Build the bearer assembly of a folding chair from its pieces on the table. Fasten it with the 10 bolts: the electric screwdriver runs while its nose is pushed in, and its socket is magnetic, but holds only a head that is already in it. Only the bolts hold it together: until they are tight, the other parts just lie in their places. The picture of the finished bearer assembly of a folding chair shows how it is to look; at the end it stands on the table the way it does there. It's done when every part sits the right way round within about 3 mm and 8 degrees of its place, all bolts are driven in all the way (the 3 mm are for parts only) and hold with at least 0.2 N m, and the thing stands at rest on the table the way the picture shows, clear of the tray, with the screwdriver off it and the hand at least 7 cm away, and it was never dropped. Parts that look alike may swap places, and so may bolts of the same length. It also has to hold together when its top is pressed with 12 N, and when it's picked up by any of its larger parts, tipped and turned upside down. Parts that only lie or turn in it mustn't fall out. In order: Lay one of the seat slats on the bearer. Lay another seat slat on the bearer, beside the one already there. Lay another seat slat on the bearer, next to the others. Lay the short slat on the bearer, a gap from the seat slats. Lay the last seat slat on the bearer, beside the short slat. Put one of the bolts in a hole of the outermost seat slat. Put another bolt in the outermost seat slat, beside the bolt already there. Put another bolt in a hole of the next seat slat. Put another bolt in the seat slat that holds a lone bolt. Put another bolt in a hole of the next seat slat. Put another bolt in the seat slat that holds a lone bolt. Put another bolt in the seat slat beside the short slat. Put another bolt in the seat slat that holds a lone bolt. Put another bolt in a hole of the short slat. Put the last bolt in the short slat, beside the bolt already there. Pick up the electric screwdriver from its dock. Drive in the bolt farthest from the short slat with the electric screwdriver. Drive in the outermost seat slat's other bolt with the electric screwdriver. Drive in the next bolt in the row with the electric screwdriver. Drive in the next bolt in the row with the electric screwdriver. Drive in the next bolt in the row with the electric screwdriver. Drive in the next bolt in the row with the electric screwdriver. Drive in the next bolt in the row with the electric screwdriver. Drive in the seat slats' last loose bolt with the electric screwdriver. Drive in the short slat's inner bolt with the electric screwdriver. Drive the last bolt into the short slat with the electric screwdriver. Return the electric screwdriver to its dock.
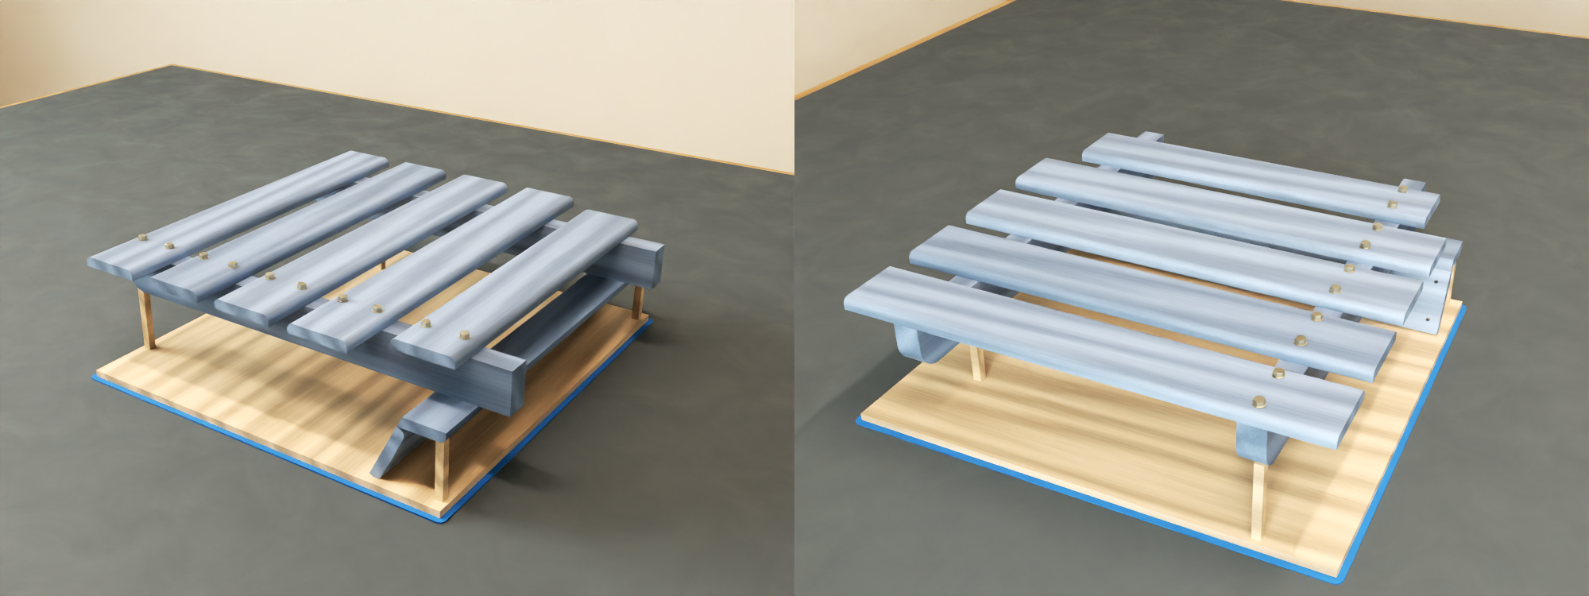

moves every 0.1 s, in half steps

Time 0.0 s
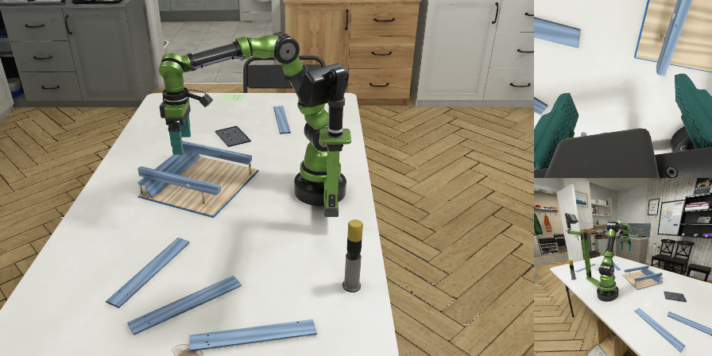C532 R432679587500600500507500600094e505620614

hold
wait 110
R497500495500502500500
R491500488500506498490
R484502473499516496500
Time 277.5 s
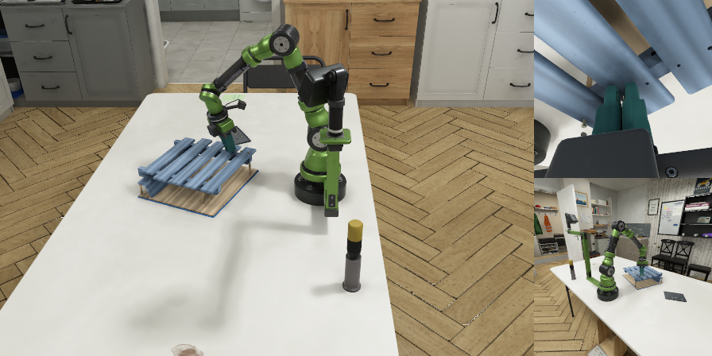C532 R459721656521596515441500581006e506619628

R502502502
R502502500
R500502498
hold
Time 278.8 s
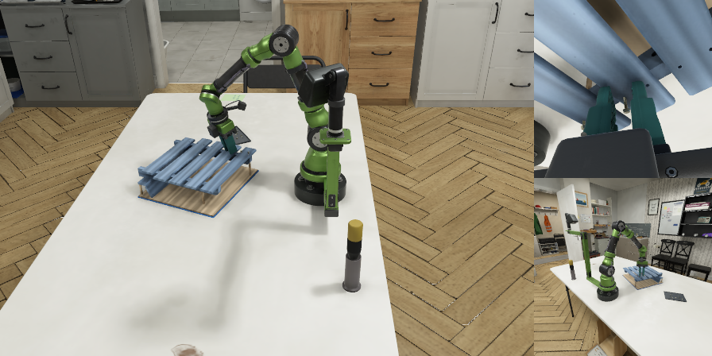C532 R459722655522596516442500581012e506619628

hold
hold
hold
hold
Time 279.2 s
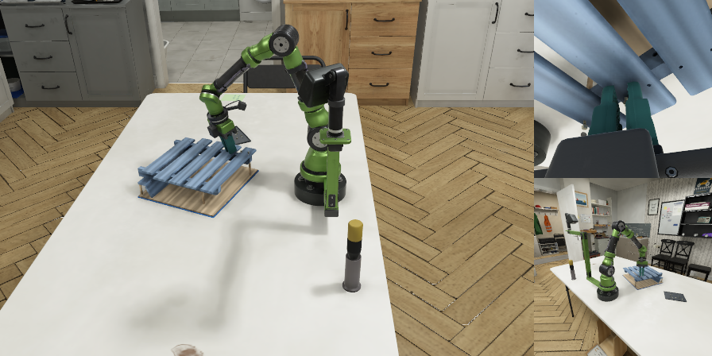C532 R459722655522596516441500581011e506619628

hold
hold
hold
hold
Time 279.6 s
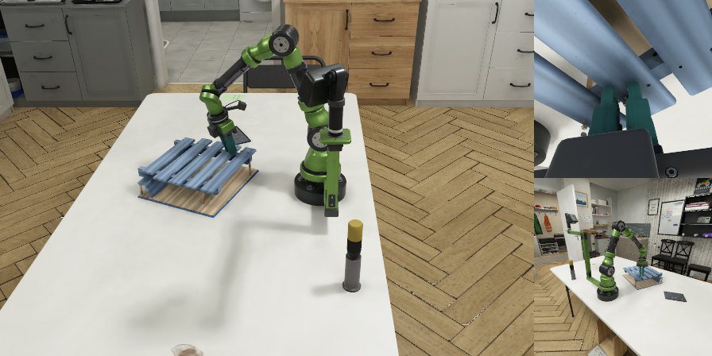C532 R459722655521596516441500581011e506619628

hold
hold
hold
hold
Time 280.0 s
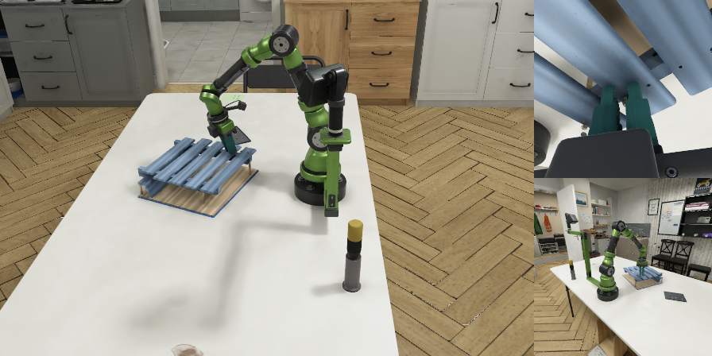C532 R459722655521596516441500581011e506619628

hold
hold
hold
hold
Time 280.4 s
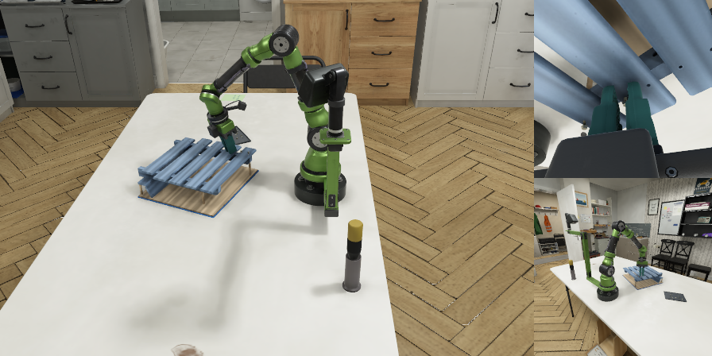C532 R459722655521596516441500581011e506619628

hold
hold
hold
hold
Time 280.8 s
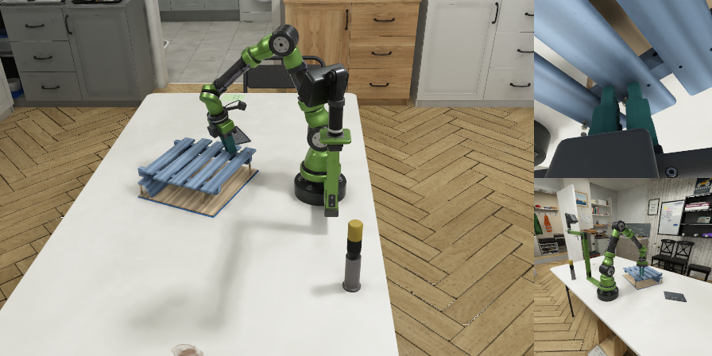C532 R459722655521596516441500581011e506619628

hold
hold
hold
hold
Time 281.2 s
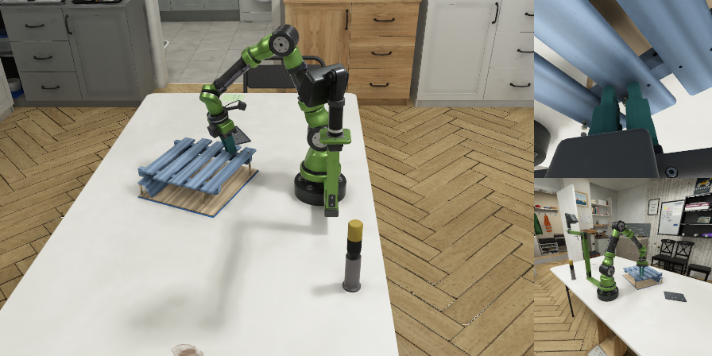C532 R459722655521596516441500581011e506619628

hold
hold
hold
hold
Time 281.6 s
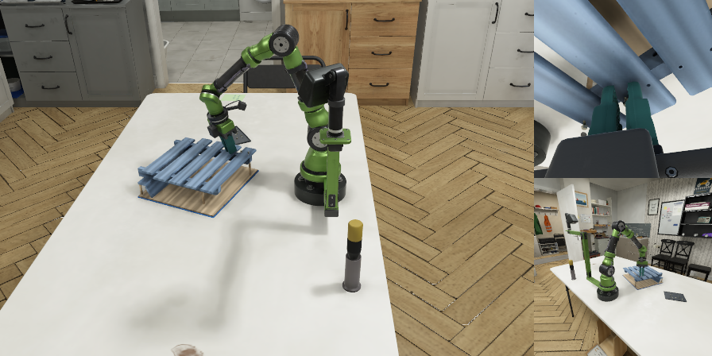C532 R459722655521596516441500581011e506619628

hold
hold
hold
hold
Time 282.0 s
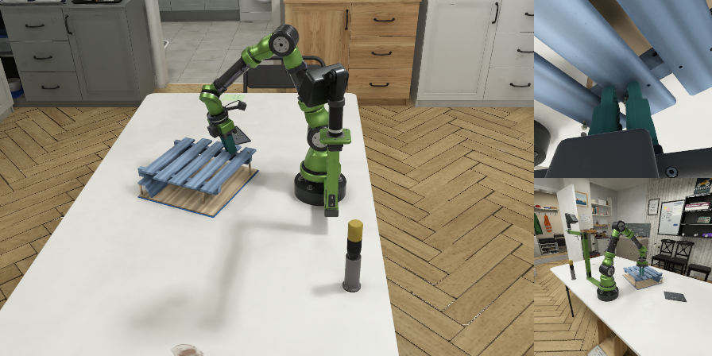C532 R459722655521596516441500581011e506619628

hold
hold
hold
hold
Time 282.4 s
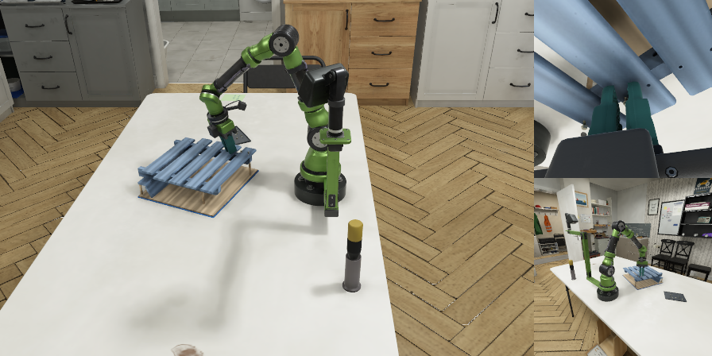C532 R459722655521596516441500581011e506619628

hold
hold
hold
hold
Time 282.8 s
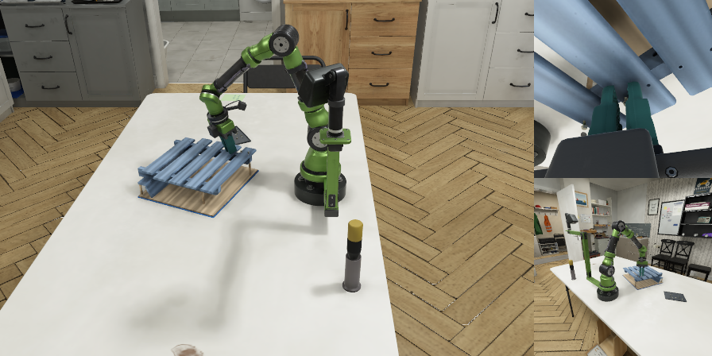C532 R459722655521596516441500581011e506619628

hold
hold
hold
hold
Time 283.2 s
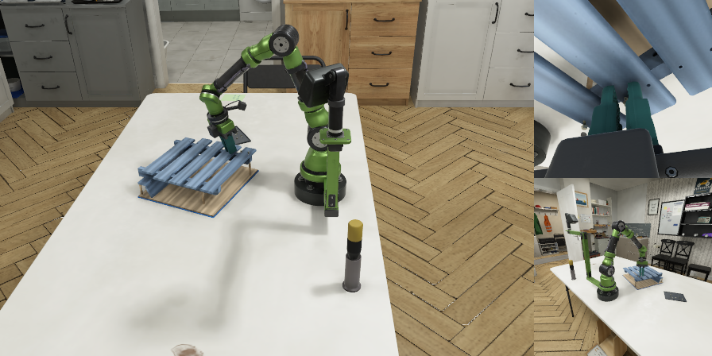C532 R459722655521596516441500581011e506619628

hold
hold
hold
hold
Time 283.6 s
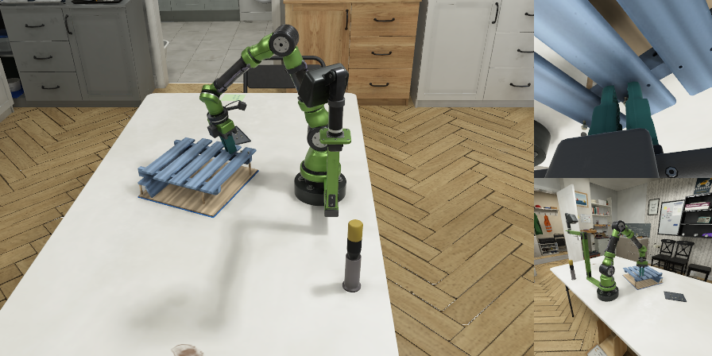C532 R459722655521596516441500581011e506619628

hold
hold
hold
hold
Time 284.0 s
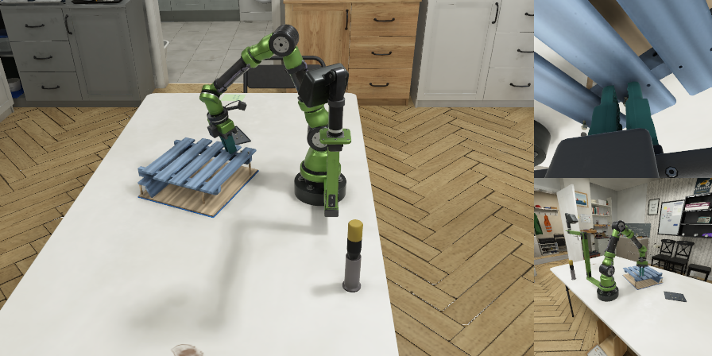C532 R459722655521596516441500581011e506619628

R500498500
R500494500
R500486502500502500500
R501478506498510500500
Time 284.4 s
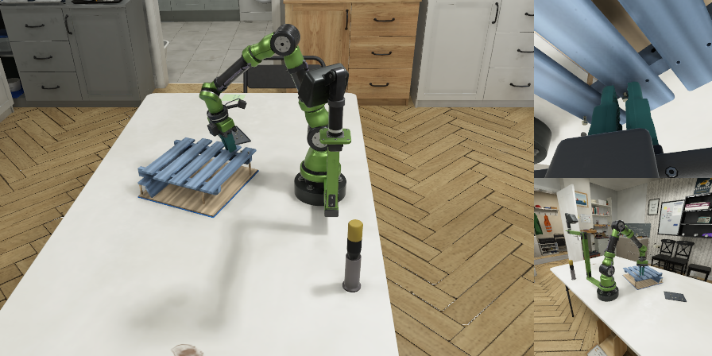C532 R460720656522596515443500582011e507618628

R502472510498520502500
R505472513499532504500
R509474514497542505500
R510484518497550505500
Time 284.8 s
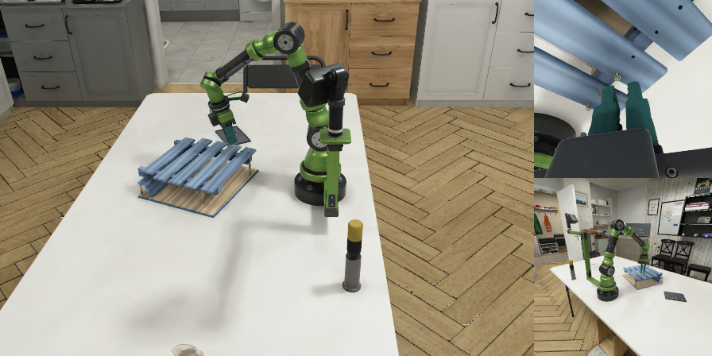C532 R461714658522597508466500594011e510618628

R510492520499556506500
R510496520499558506500
R509498523500558508500
R507500525500558508500
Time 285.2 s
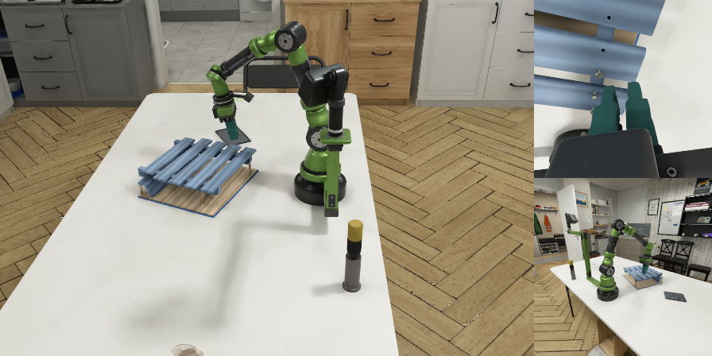C532 R463713663518598499509500600011e511617630

R509502525502558508500
R508502527502556508500
R506502527504556507500
R506502527503558505500
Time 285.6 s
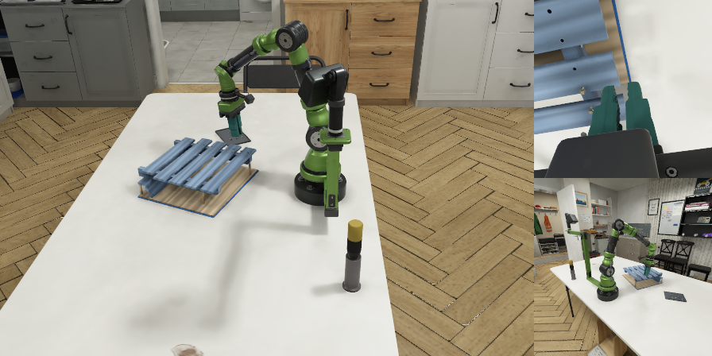C532 R464714669510599494550500587011e511617631

R503504526503558505500
R503504526505556505500
R504506528507556505503
R504506528507558505500
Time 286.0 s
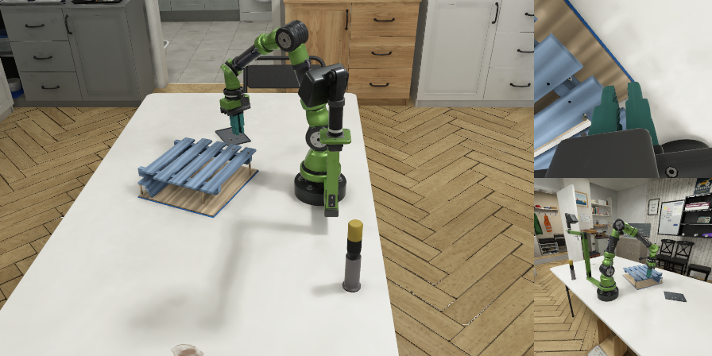C532 R465715675504600495581500558011e511617632

R504506530507558505500
R502506528507556505500
R502506528507556503496
R502506528507558503500
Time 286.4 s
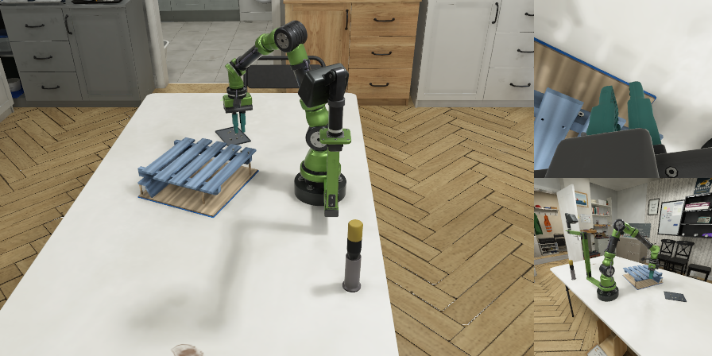C532 R466716681500600499598500519014e511618633

R502508528508558500500
R504508528508558500506
R502506530508558500500
R502506530508558498500
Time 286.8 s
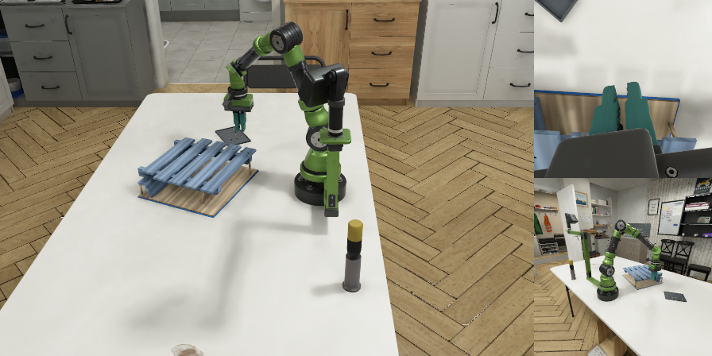C532 R466718687501600504597500475010e507619633

R500506531507556496500
R502508528507556496500
R502508528507558496500
R501508526505558497500
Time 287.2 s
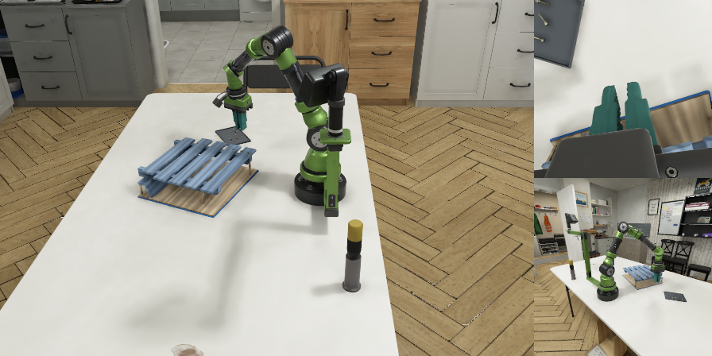C532 R467719694507599508578500437010e501622633

R501508526505558495500
R501510526505558495500e453526498
R499510525505556495500
R499508525505556493500
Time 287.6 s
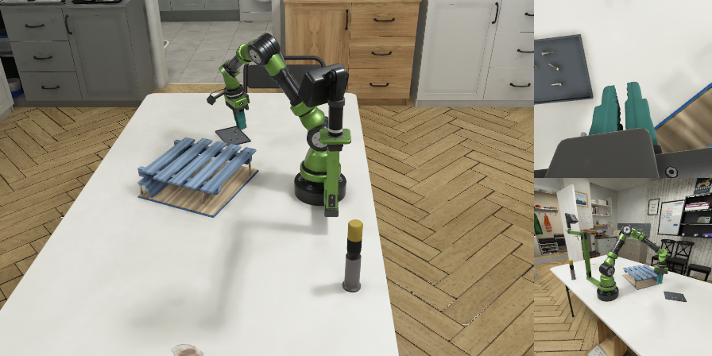C532 R467721698513599507549500413010e491627634

R500506527503558493500
R501508524503558493500
R501508524502556491500
R499508523500556492500
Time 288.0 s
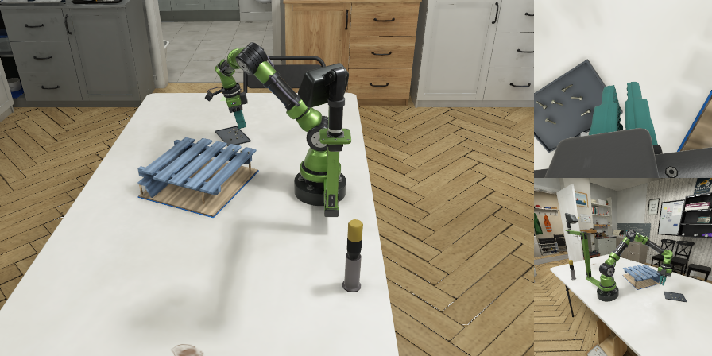C532 R466723705522598501502500400010e482635637

R499508523499558494500
R499508523499558494500
R499508525498556492500
R497508523498556492500
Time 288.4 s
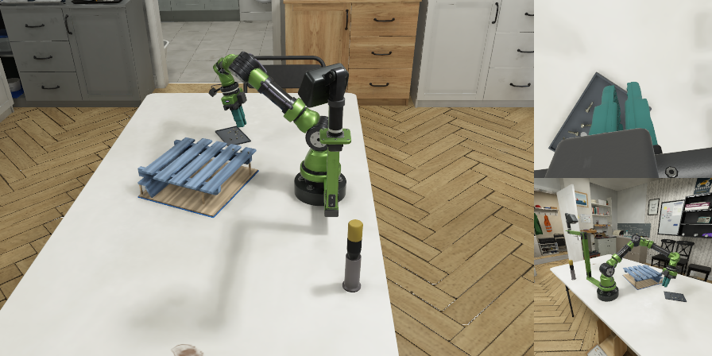C532 R466724709525596490465500406010e475644644

R496510521497556495500
R494510522497558495500
R494510522495558495500
R494508522495556495500
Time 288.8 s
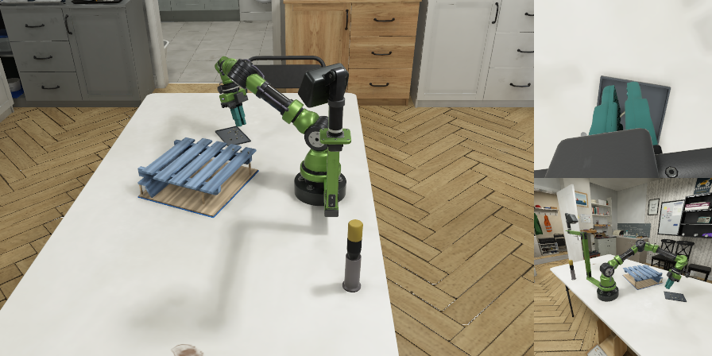C532 R465727714521595475425500434010e473653654

R492508522495556495500
R490510522495558497500
R490512522493558497500
R490510522494556499500
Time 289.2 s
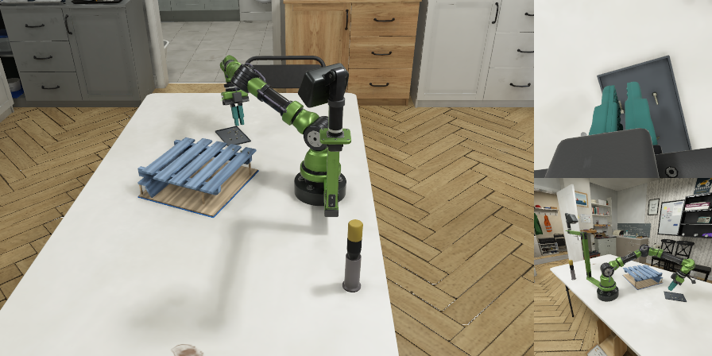C532 R463728718513593465406501467010e474661664

R490510521494556499500
R488512521492558500500
R487512523492558500500
R487512525494556501500
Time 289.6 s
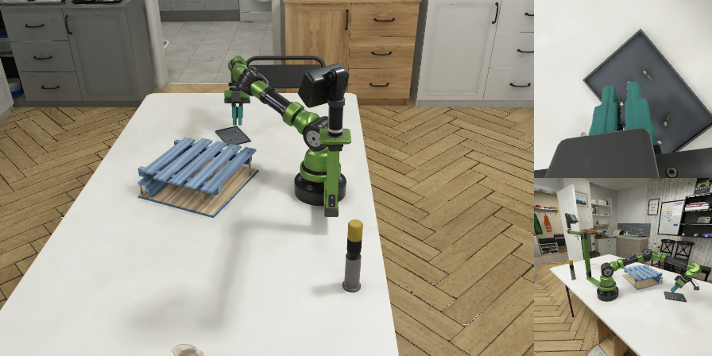C532 R460731723497591458400501509010e477667672

R487514525495554503500
R489516525495548503500
R492516522496540503500
R493516516498526500500
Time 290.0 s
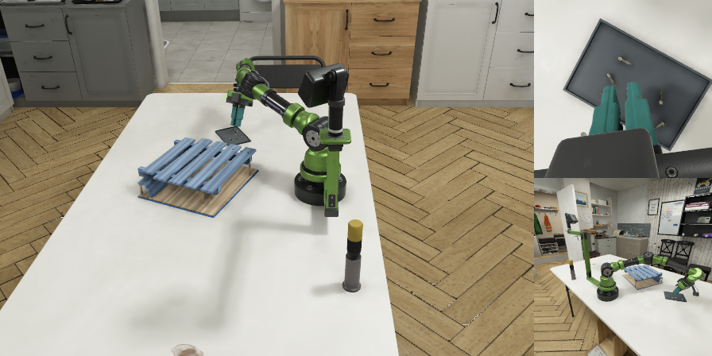C532 R458734729479589459411500546010e479671676

R496514511498514500500
hold
R498502502500502502500
hold
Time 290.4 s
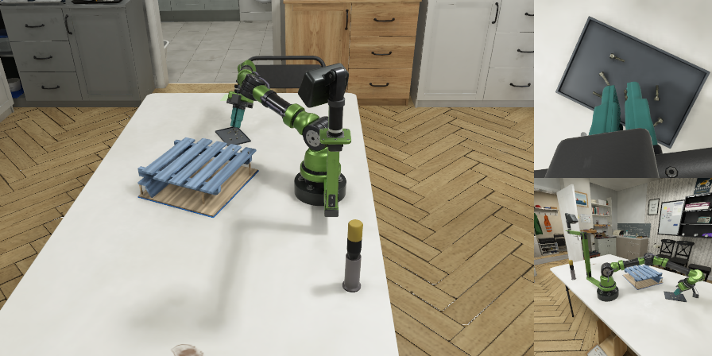C532 R457736730477588459413500549010e479673677

hold
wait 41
R500504498495500503500
R500508498487500507500
R502512500478502511500
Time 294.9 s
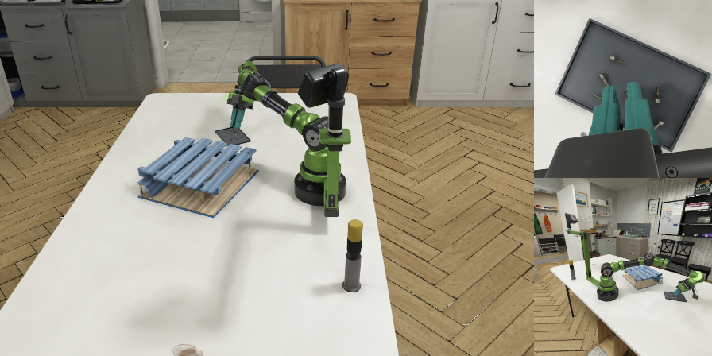C532 R457736730475586455413500550010e481675679

R500516500473502516500
R500520500473500516500
R500520500477500515500
R500516500484502510500
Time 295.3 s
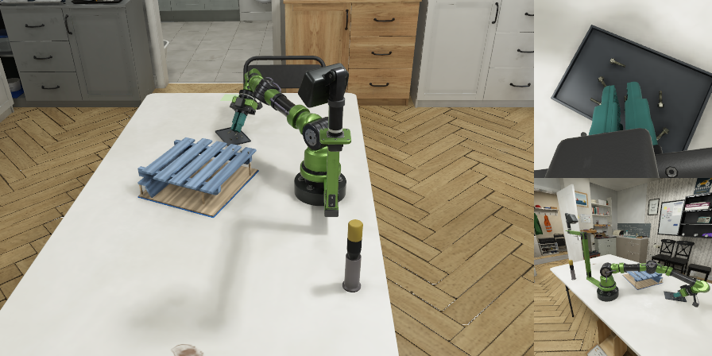C532 R457740730466572440413500550010e491684689

R500512500
R500508500498500502500
hold
R500502500
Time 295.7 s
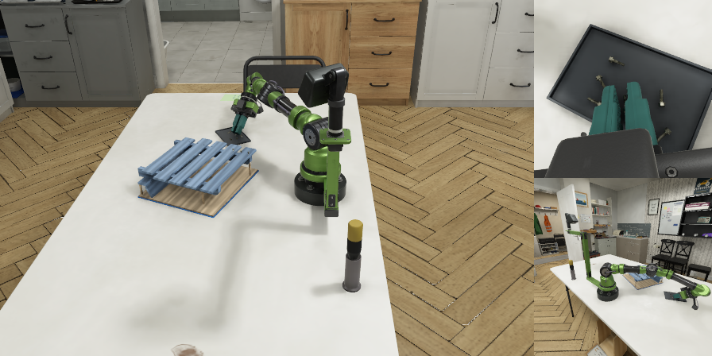C532 R457742730464569438414500550010e494687691

R500502500500500500490
hold
hold
hold
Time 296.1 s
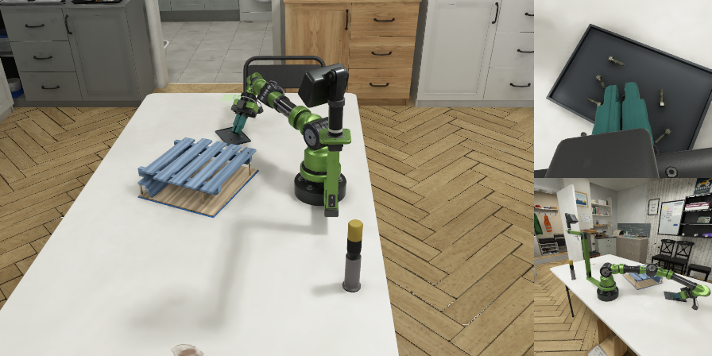C532 R457742730464569438414500550006e494687691

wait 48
R500500500
R500494498
R501488496500496500500
R503478487500488500500
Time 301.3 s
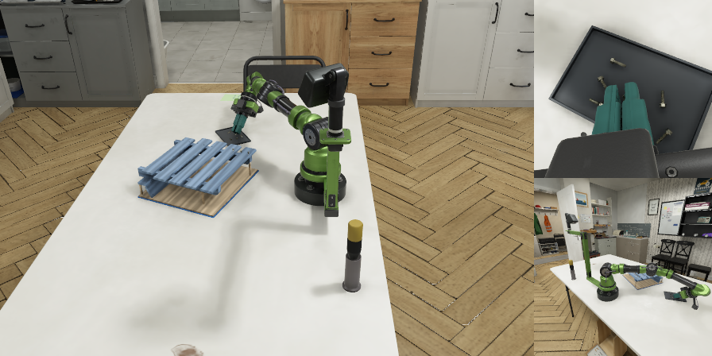C532 R458741729464569437413500549006e493686690

R508472478500478500500
R513470467502464500500
R518470457502452500500
R521472453502444498500
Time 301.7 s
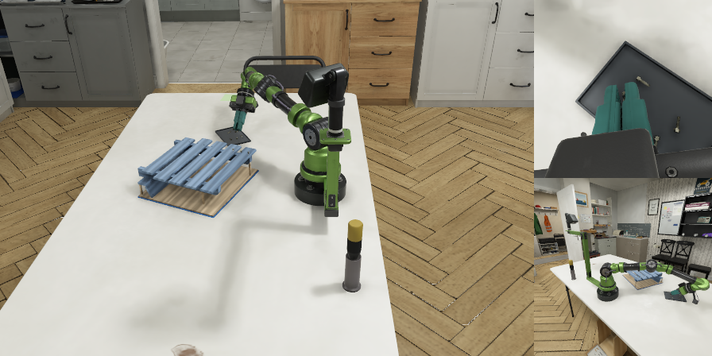C532 R460735723481570432404499527006e491679688

R521474453504442497500e485452479
R521476453506440499500
R521478453506440501500
R521480455509440502500
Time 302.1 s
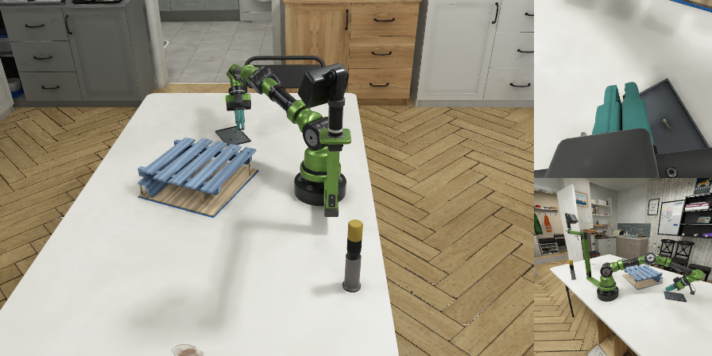C532 R465730713511573433401500484006e486668681

R520482457511440502500
R518482457511440504500
R514482460511442506500
R513482463514442509500
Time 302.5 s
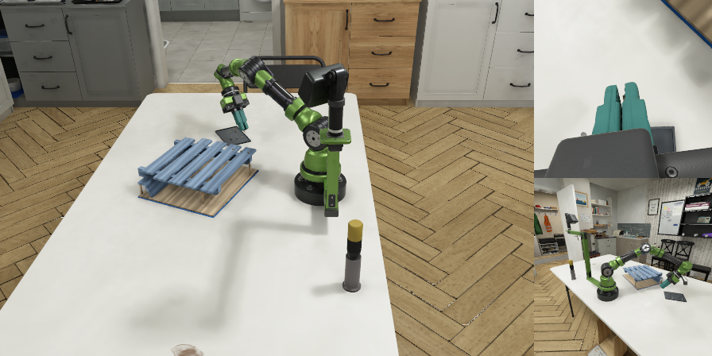C532 R468726704533578447415500448006e480654667

R510484461513442512500
R506484460513444514500
R502486461512446516500
R498486464510446518500e540432436
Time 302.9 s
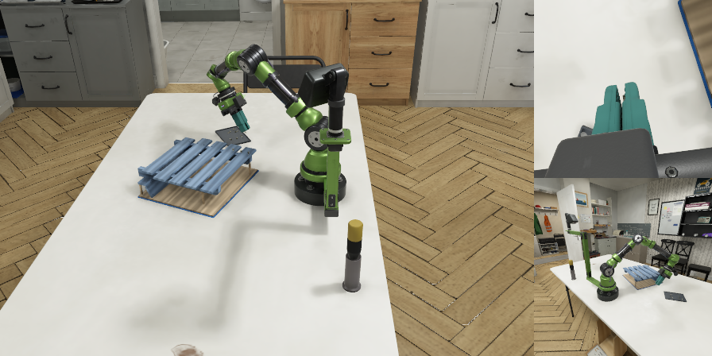C532 R470723695542587474449500414006e482639650

R496486464510446520500
R494484462509446525500
R491484459505448525500
R487484458502448528500
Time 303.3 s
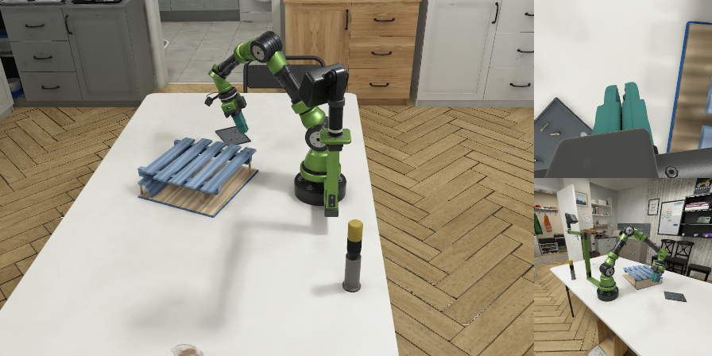C532 R470720688534594494482500402006e494626638

R485484458500448529500
R483486459498450529500
R481490459494452530500
R479492457490452531500
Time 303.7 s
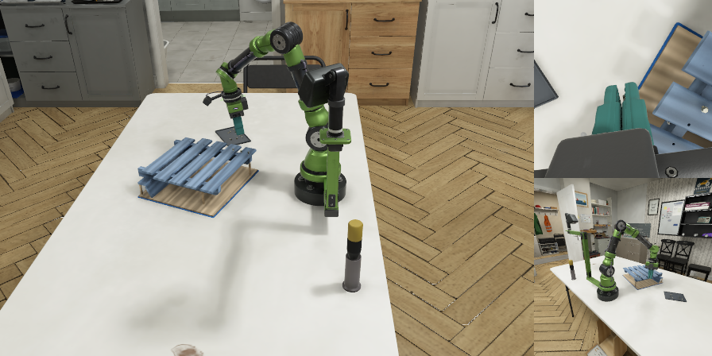C532 R466717679513599503520500402006e509618633

R479492457488452531500
R477492458484452532500
R477496458482454530500
R480504461483460526500
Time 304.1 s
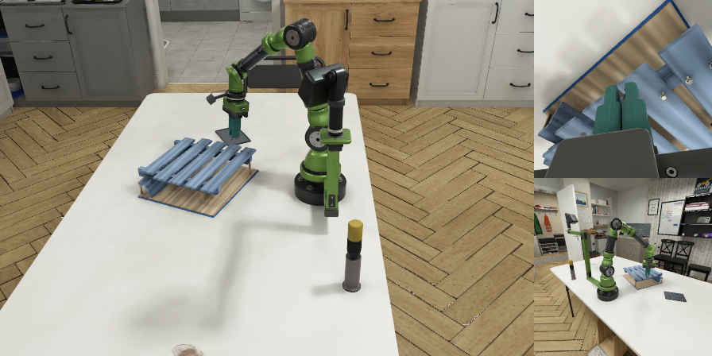C532 R461715668488599492557500418006e518616632

R483512469484466520500
R487514478488478513500
R493514485491488508500
R498508492497494505500
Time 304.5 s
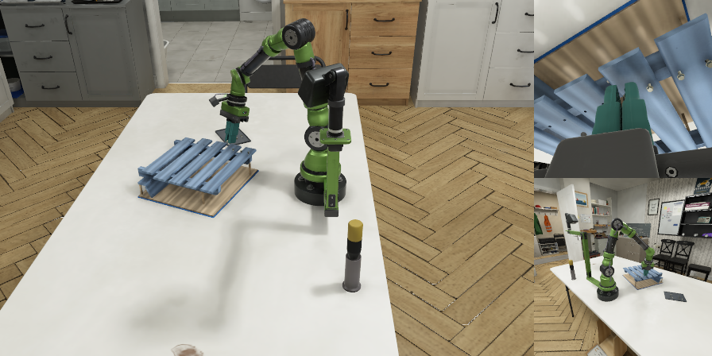C532 R458718663480596480571500429006e516616633

hold
hold
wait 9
R498502498
R495506495
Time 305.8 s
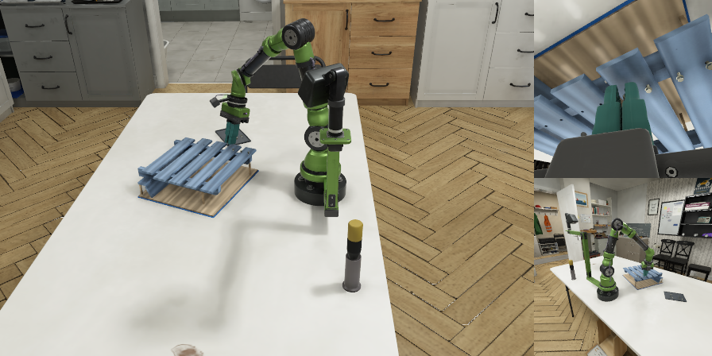C532 R458718663479596480571501430006e516616633

R492508493
R492508493
R494506493
R495506495
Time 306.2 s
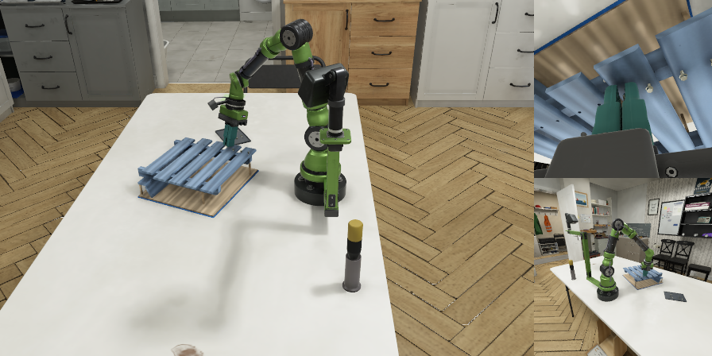C532 R456720661479596480571501430006e515617633

R498506498
R498504500
R500504500
R500502498
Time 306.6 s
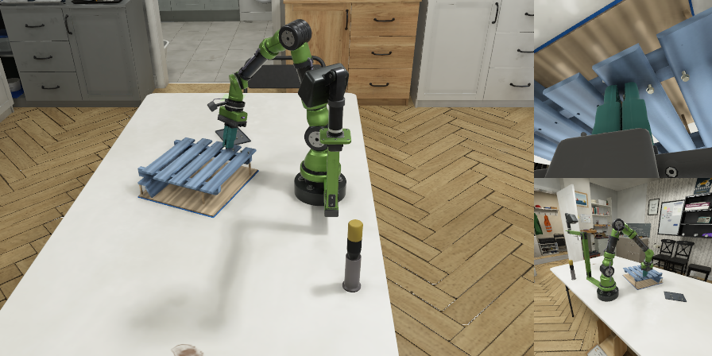C532 R456721661479596480571501430006e514617634

R500502498
R498502498
hold
hold
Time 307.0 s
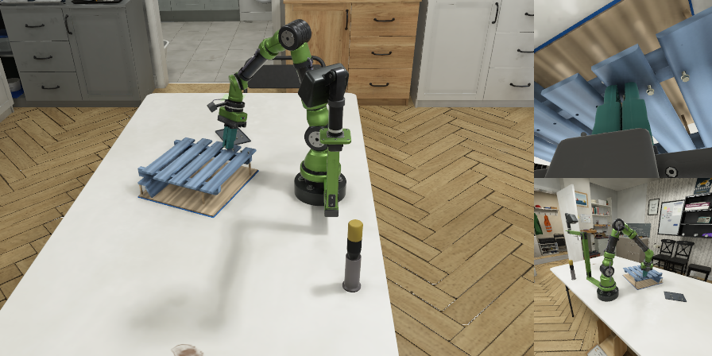C532 R456721661479596480571500430006e514617634

hold
R500502500
hold
hold
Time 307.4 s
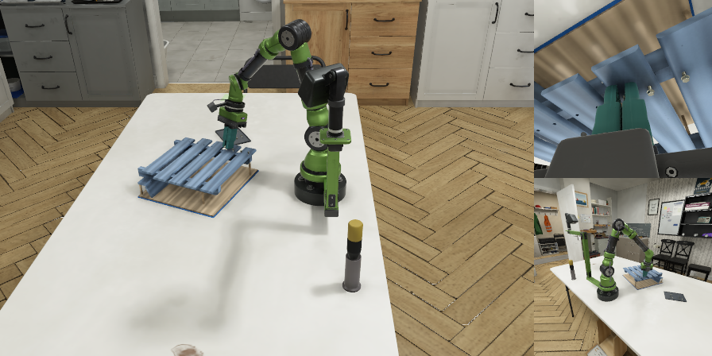C532 R456722661479596480571501430006e514617634

hold
hold
hold
hold
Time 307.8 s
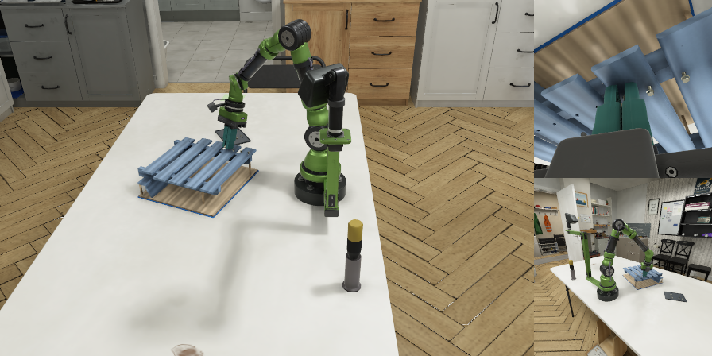C532 R456722661479596480571501430006e514617634

R500502500500500500514
R500500500500500500505
hold
hold
